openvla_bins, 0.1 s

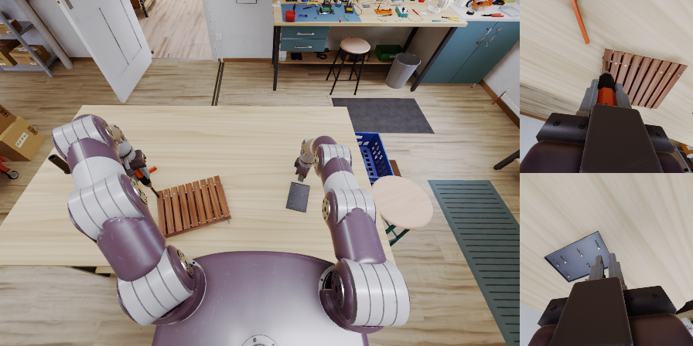R 200 22 1053, 0 56 83, 48 -73 49, 12. L -466 12 870, 0 56 83, 95 -26 17, 31. Base. Camera 1714, 0 -55 -83

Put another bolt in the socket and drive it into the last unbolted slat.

128 128 128 128 128 128 33 127 129 129 128 128 128 0 128 128 128
